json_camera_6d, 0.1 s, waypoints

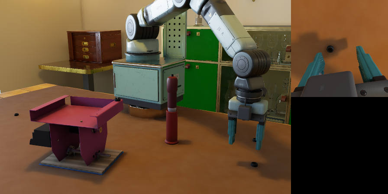R 283 127 833, 1 97 25, -85 -12 51, 64. Camera 417, -2 -97 -26
{"arm": {"position": [0.283, 0.127, 0.833], "rotation": [-0.527, 0.221, -0.820, -0.849, -0.124, 0.513], "gripper": 0.064}}

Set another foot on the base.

{"arm": {"position": [0.312, 0.160, 0.832], "rotation": [-0.490, 0.232, -0.840, -0.872, -0.109, 0.478], "gripper": 0.064}}
